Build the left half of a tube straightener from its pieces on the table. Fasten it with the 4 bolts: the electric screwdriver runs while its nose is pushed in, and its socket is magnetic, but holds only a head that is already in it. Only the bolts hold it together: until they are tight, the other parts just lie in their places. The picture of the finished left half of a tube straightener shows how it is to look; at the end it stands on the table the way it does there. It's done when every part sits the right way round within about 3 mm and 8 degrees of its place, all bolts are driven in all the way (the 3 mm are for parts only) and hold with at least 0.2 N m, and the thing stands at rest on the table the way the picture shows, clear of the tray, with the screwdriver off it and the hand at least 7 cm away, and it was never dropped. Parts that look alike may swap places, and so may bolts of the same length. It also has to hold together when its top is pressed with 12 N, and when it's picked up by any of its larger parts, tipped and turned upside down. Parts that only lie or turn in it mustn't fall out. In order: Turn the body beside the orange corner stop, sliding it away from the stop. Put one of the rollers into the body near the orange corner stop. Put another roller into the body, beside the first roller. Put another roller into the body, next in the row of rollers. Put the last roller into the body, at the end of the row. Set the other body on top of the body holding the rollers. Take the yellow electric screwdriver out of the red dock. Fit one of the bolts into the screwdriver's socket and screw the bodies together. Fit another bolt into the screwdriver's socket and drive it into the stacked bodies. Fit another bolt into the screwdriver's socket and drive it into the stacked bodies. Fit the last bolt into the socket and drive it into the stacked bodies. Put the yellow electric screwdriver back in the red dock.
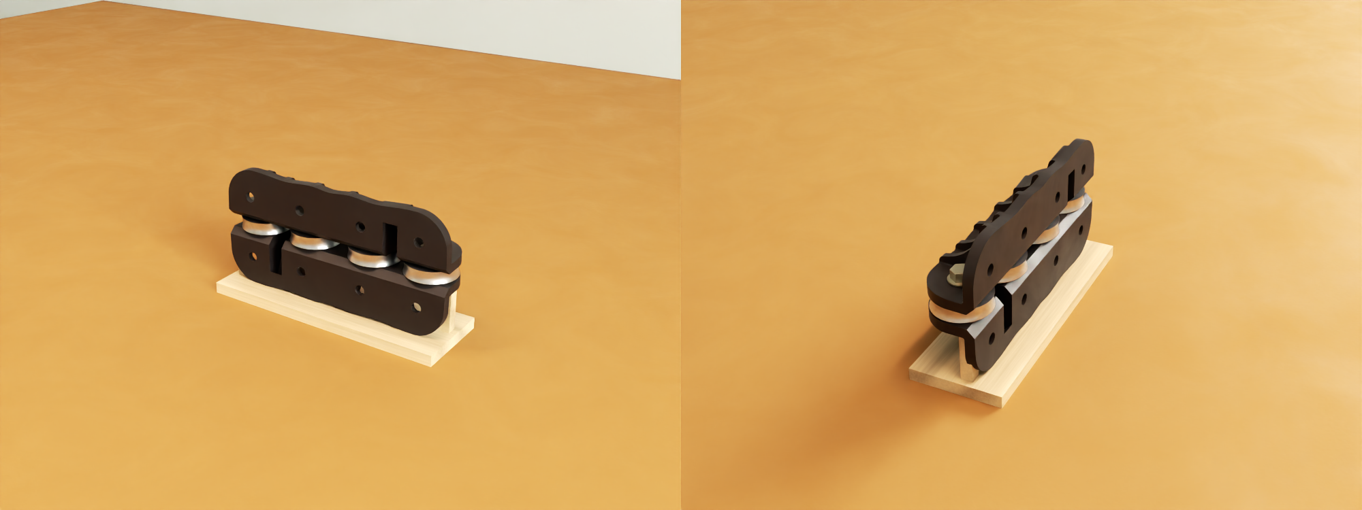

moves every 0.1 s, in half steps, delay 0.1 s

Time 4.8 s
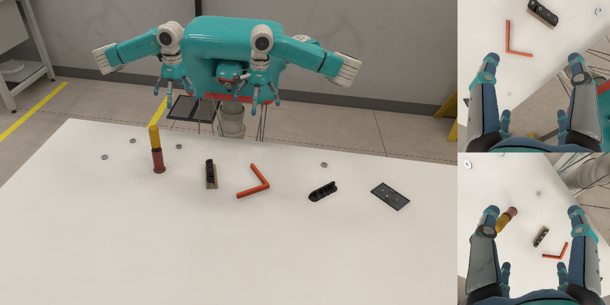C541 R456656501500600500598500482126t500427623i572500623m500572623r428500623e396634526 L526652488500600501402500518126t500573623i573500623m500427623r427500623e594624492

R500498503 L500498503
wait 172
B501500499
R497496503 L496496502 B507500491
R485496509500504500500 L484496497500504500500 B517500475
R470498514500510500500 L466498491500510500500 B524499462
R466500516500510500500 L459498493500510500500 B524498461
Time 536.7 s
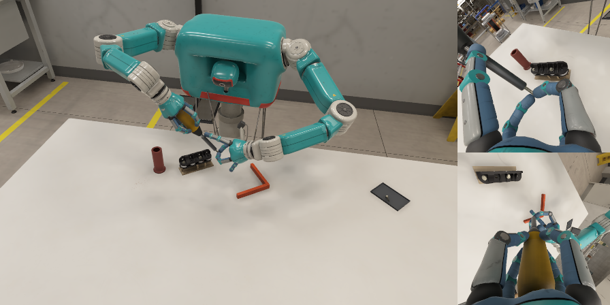C541 R472662464559581505575448458028t500481623i521500622m500523622r479500622e399624521 L494693466421545542538481591005t500509611i590500614m500491610r409500613e598663481

Rt499525485m497465477 Li505500496r496500496
Rt499525485m497465477
Rt499525485m497465477
Rt499525485m497465477 L502496501t500504500m500495500r499500499
Rt499525485m497465477 L506494499
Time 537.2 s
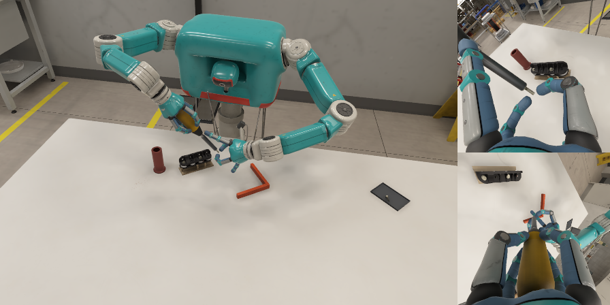C541 R472662464559581505575448458028t500481623i521500622m500523622r479500622e399624521 L494693466421545542538481591016t500515611i595500609m500486611r404500608e598663481

R492496506t499525485m497465477 L515488494t500507500m500492500
R476496514500504503500t499525485m497465477 L529482487t500506500
R472496521501510506500t499525485m497465477 L534480481508494494500t500506500m500493500
R488496524502520510500t499525485m497465477 L527484476522484479500t500508501m500491500
R508498525504530514500t499525485m497465477 L516490477535476469500m500494500
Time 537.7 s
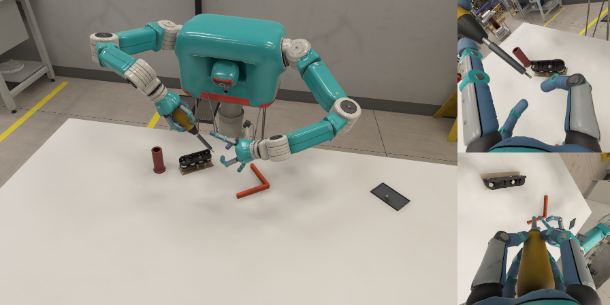C541 R468662467557582502574450454028t500481623i521500622m500523622r479500622e395623524 L499690463422546542534476591033t500524611i596500609m500477611r404500608e601661482

R518498522505534517500t499525485m497465477 L504498480539474465500t500508503m500491503
R521500522505532517500t499525485m497465477 L494504485540472463500t500504500m500495501
R522498521503532515500t499525485m497465477e516456503 L489506488540470463500t500505504m500492505
R525500520503532515500t499525485m497465477 L489506488540470463500t500504504m500493506
R526498522505532517500t499525485m497465477 L489506491540470463500t500506506m500494506e471470484
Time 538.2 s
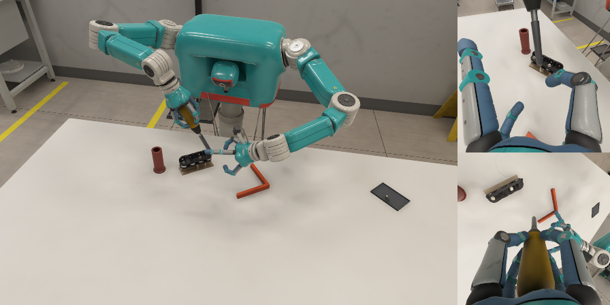C541 R472663472543590490562463431028t500481623i521500622m500523622r479500622e395614526 L499691458428555541497438578053t500533614i596500609m500466614r404500608e597653478

R525498520505532517500t499525485m497465477 L491508492540468463500m500495505
R525498520503534515500t499525485m497465477 L489508494538466464500t500504504
R522500518503528513500t499525485m497465477 L491506498530472470500t500503502
R512496510502514507500m497465476e510506490 L497500500515486484500
Rt499525485m497465477e493536486
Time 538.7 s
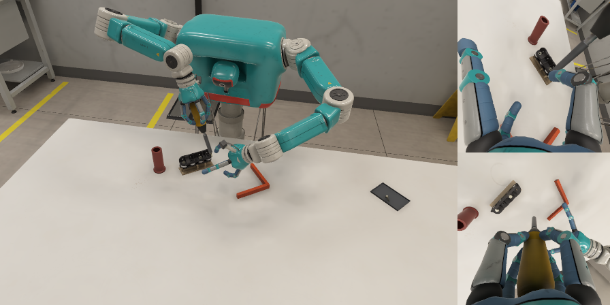C541 R478665477527595484546473415028t500481623i521500622m500523622r479500622e403603525 L497694456434563542458423549066t500539620i596500609m500460620r404500608e590647475

R497496500t499525485m497465477r534500477e487546487
R500496503500502500500t499525485m497465477e492546488 L499498502501498498500t500501501m500500501
R510498510501512506500m497465476e509530486 L496500502513486487500
R520500516503524513500m497465476 L493504502527474473500
R526500519503532515500m497465476 L492506504533466465500
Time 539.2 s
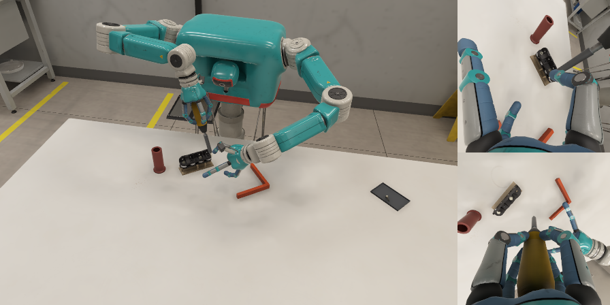C541 R479665478523596483541475412028t500481623i521500622m500523622r479500622e402613521 L496694456436564543449423540068t500541621i596500609m500460621r404500608e589646474

R528500520505532517500t499525485m497465477 L492506506534464461500
R526500522505532517500t499525485m497465477 L492506506533462463500
R525498520505534517500m497465476 L491506505530460463500
R528498520503534515500m497465476 L491508505530460463500
R528500520503532515500m497465476 L491506505530460463500
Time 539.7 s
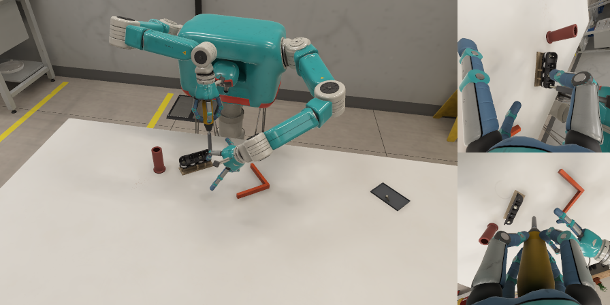C541 R486666482503599483515483403028t500481623i521500622m500523622r479500622e416607518 L494697457445571543419441494068t500541621i596500609m500460621r404500608e582640473

R526502519505532517500t499525485m497465477 L492508506530458463500
R526502519505532517500t499525485m497465477 L492506504528458463500
R526502519503532515500m497465476 L491506505526458462500e466474498
R525504520503532515500m497465476 L491506508525456463500
R522510521505532517500m497465476 L491508508525456463500
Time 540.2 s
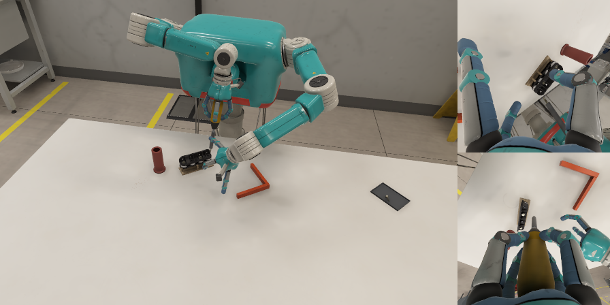C541 R492668487484598489487487402028t500481623i521500622m500523622r479500622e432604516 L492700458454578543416479450068t500541621i596500609m500460621r404500608e574634472

R522516521503530515500m497465476 L494508508525456463500
R512528517503524513500t499525485m497465477 L492508509522454464500
R500536516502514507500t499525485m497465477 L491508514520454462500
R494534511500506503500m497465476e504512495 L490506515519454464500
R494524508m497465476 L493506515519452464500
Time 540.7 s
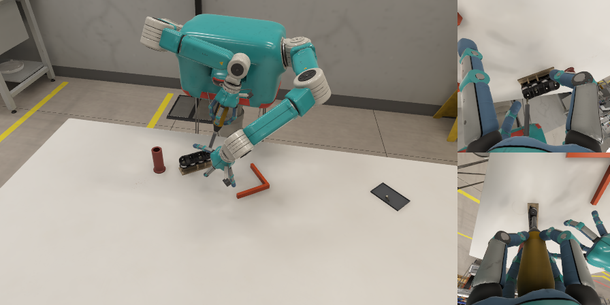C541 R495676491472596497468487406028t500481623i521500622m500523622r479500622e443607515 L490703460463582543445518419068t500541621i596500609m500460621r404500608e566630472

R498510506m497465476 L495508519516452464500
Rt499525485m497465477 L494508521516450464500
Rm497465476 L492508522515450463500
Rm497465476 L493508525515452463500e460474511
Rm497465476 L492510529514452465500
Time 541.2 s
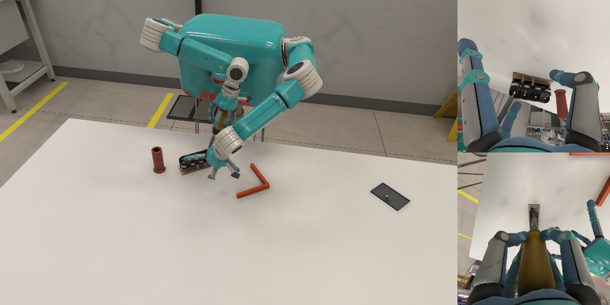C541 R494679492471596496468487406028t500481623i521500622m500523622r479500622e443608514 L488706465473587541496542409068t500541621i596500609m500460621r404500608e558624473

Rm497465476 L490516531512452466500
Rm497465476 L488524534510462472500
Rm497465476 L486530535508474481500
Rm497465476 L487528531
Rm497465476 L492520522501496498500
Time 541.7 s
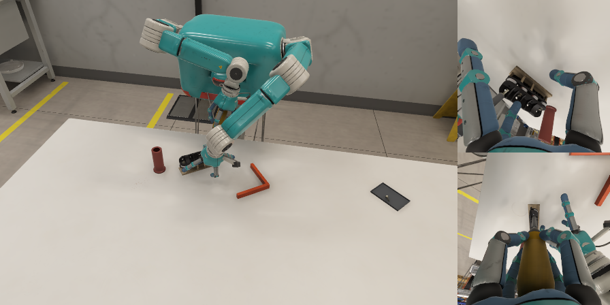C541 R494678492471596496468487406028t500481623i521500622m500523622r479500622e443608515 L485713473480588542537547419068t500541621i596500609m500460621r404500608e548621476

Rm497465476 L497510513
Rt499525485i466500476m497465476
Rt499525485m497465476
Rt499525485m497465476
Rt499525485m497465477
Rt499525485m497465477
Rt499525485m497465476
Rt499525485m497465476
Rt499525485m497465476
Rt499525485m497465476
Rt499525485m497465476
Rt499525485m497465476
Rt499525485m497465476
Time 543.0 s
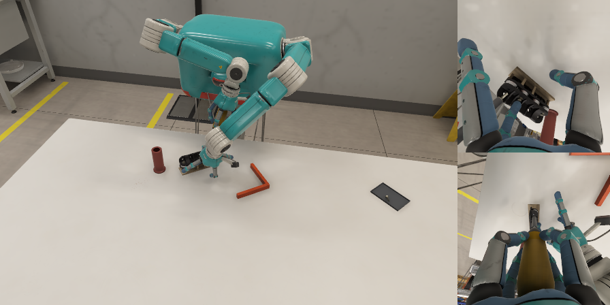C541 R494678492471596496468487406028t500481623i521500622m500523622r479500622e443608514 L484715475480588542537547420068t500541621i596500609m500460621r404500608e547623476

Rt499525485m497465476
Rt499525485m497465476
Rt499525485m497465476
Rt499525485m497465476
Rt499525485m497465476
Rt499525485m497465476
Rt499525485m497465476
Rt499525485m497465476
Rt499525485m497465476
Rt499525485m497465476
Rt499525485m497465476
Rt499525485m497465476
Rt499525485m497465476
Rt499525485m497465476
Rt499525485m497465476
Rt499525485m497465476
Rt499525485m497465476
Rt499525485m497465476
Rt499525485m497465476
Rt499525485m497465476
Rt499525485m497465476
Rt499525485m497465476
Rt499525485m497465476
Rt499525485m497465476
Rt499525485m497465476
Rt499525485m497465476
Rt499525485m497465476
Rt499525485m497465476
Rt499525485m497465476
Rt499525485m497465476
Rt499525485m497465476
Rt499525485m497465476
Rt499525485m497465476
Rt499525485m497465476
Rt499525485m497465476
Rt499525485m497465476
Rt499525485m497465476
Rt499525485m497465476
Rt499525485m497465476
Rt499525485m497465476
Rt499525485m497465476
Rt499525485m497465476
Rt499525485m497465476
Rt499525485m497465476
Rt499525485m497465476
Rt499525485m497465476
Rt499525485m497465476
Rt499525485m497465476
Rt499525485m497465476
Rt499525485m497465476
Rt499525485m497465476
Rt499525485m497465476
Rt499525485m497465476
Rt499525485m497465476
Rt499525485m497465476
Rt499525485m497465476
Rt499525485m497465476
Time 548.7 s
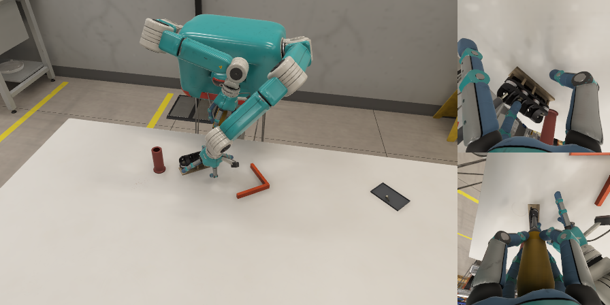C541 R494678492471596496468487406028t500481623i521500622m500523622r479500622e443608514 L484715475480588542537547420068t500541621i596500609m500460621r404500608e547623476

Rt499525485m497465476
Rt499525485m497465476
Rt499525485m497465476
R500498503t499525485m497465476
R497502503t499525485m497465476
R497504503501500498500t499525485m497465476
R497504503t499525485m497465476
R499502504t499525485m497465476
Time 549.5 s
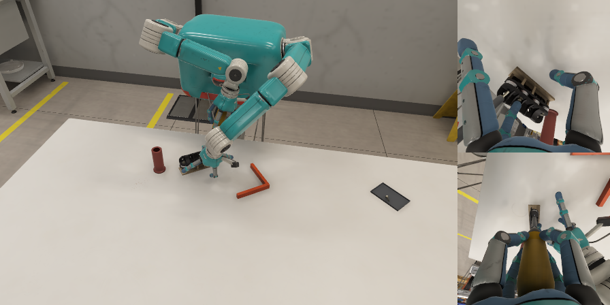C541 R493680492472596497468488406028t500481623i521500622m500523622r479500622e442609514 L484715475480588542537547420068t500541621i596500609m500460621r404500608e547623476

Rt499525485m497465476
R500498503500496500500t499525485m497465476
R500498503503490500500t499525485m497465476
R500498503504482501500t499525485m497465476
R502498501507478501500t499525485m497465476
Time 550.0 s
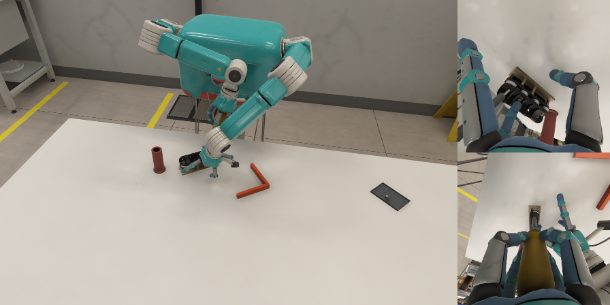C541 R493681492472596497475489404028t500481623i521500622m500523622r479500622e441610514 L484715475480588542537547420068t500541621i596500609m500460621r404500608e547623476

R503498503507476501500t499525485m497465476
R503498503507476501500t499525485m497465476
R500496503507474501500t499525485m497465476
R497496503507474498500t499525485m497465476
R494494501507476495500t499525485m497465476e483498499
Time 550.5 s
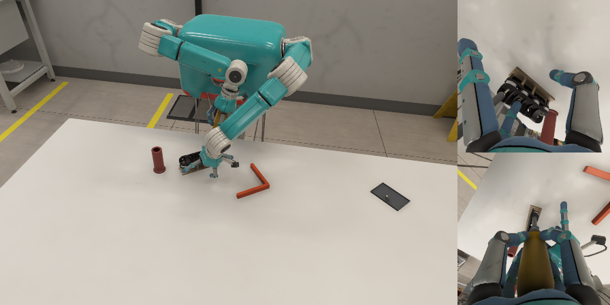C541 R494681492473596497496496400028t500481623i521500622m500523622r479500622e441611513 L484715475480588542537547420068t500541621i596500609m500460621r404500608e547623476

R492492501506480492500t499525485m497465476
R489492501505484491500t499525485m497465476
R489494501502494491500t499525485m497465476
R489494501499504492500t499525485m497465476
R489494501499508492500t499525485m497465476
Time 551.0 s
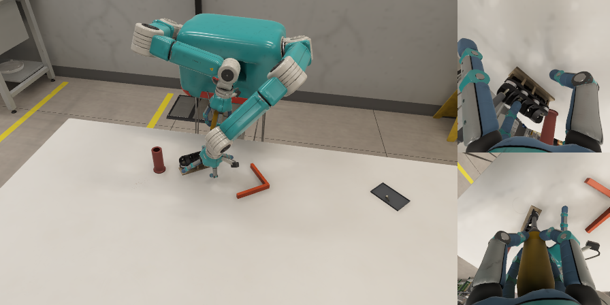C541 R491681492480598498508499400028t500481623i521500622m500523622r479500622e435611513 L484715475480588542537547420068t500541621i596500609m500460621r404500608e546623476

R489492501499510492500t499525485m497465476
R489492501499510492500t499525485m497465476
R489494501499510492500t499525485m497465476
R489496501499510492500t499525485m497465476
R489496501499510492500t499525485m497465476
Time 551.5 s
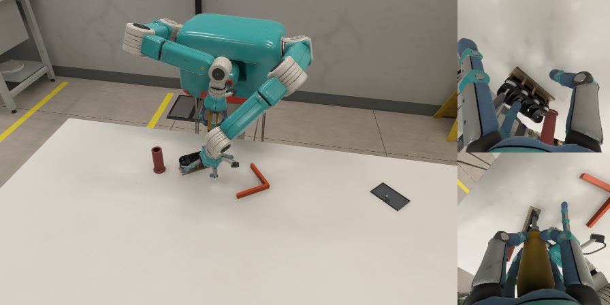C541 R488680492488599498499498400028t500481623i521500622m500523622r479500622e428612514 L484715475480588542537547420068t500541621i596500609m500460621r404500608e546623476

R489494501499510492500t499525485m497465476
R489494501499510492500t499525485m497465476
R489496501501510493500t499525485m497465476
R487498500501508493500t499525485m497465476
R489498501501502493500t499525485m497465476
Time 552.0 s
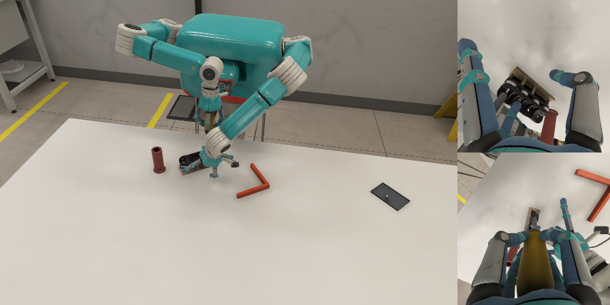C541 R485680492495600499490499401028t500481623i521500622m500523622r479500622e421612515 L484715475480588542537547420068t500541621i596500609m500460621r404500608e546623476

R489498501501500493500t499525485m497465476
R494498501499500494500t499525485m497465476
R499498502t499525485m497465476
R500498503t499525485m497465476
R500500503t499525485m497465476
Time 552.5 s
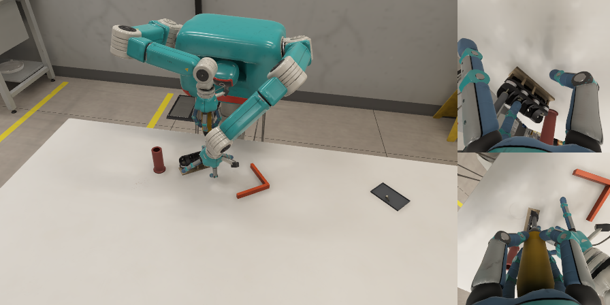C541 R483681491500600499490499401028t500481623i521500622m500523622r479500622e416614516 L484715475480588542537547420068t500541621i596500609m500460621r404500608e546623476

Rt499525485m497465476
R500500503t499525485m497465476
R500500503t499525485m497465476
R500500503t499525485m497465476
R500500503t499525485m497465476
R502502501t499525485m497465476
